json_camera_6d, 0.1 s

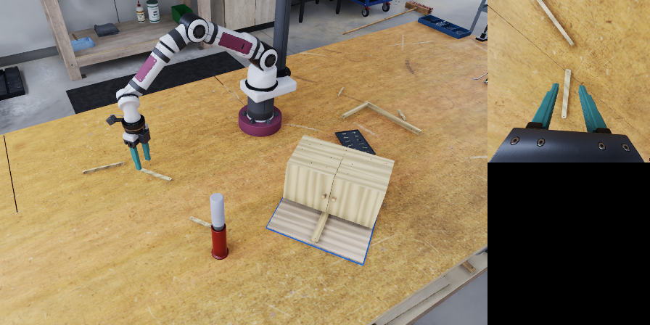R -337 -3 1251, 0 74 67, 41 -61 68, 40. Camera 880, 1 -74 -67
{"arm": {"position": [-0.337, -0.003, 1.251], "rotation": [-0.914, -0.274, 0.301, 0.407, -0.612, 0.678], "gripper": 0.040}}

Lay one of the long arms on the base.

{"arm": {"position": [-0.337, -0.003, 1.251], "rotation": [-0.914, -0.274, 0.300, 0.407, -0.612, 0.678], "gripper": 0.021}}
